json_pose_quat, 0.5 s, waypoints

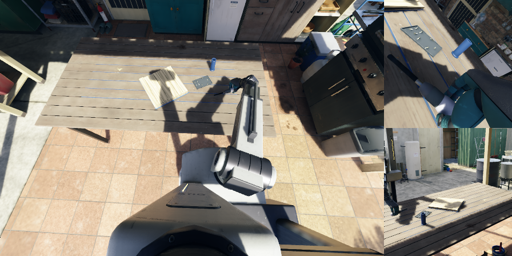R 672 -124 49, 2 -4 -100, 91 41 0, 27, tips 15 25 122, 21 67 122, 4 66 122, -12 65 120, -28 66 108. Base. Camera 10 172 884, 36 1 -93, 3 -100 0
{"arm": {"position": [0.672, -0.124, 0.049], "rotation": [0.019, 0.543, 0.839, -0.010], "gripper": 0.027, "thumb": [0.015, 0.025, 0.122], "index": [0.021, 0.067, 0.122], "middle": [0.004, 0.066, 0.122], "ring": [-0.012, 0.065, 0.120], "little": [-0.028, 0.066, 0.108]}, "base": [0.000, 0.000, 0.000]}

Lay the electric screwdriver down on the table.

{"arm": {"position": [0.680, -0.118, 0.028], "rotation": [-0.003, 0.543, 0.840, 0.006], "gripper": 0.012, "thumb": [0.018, 0.064, 0.104], "index": [0.020, 0.045, 0.115], "middle": [0.005, 0.050, 0.115], "ring": [-0.011, 0.059, 0.118]}}
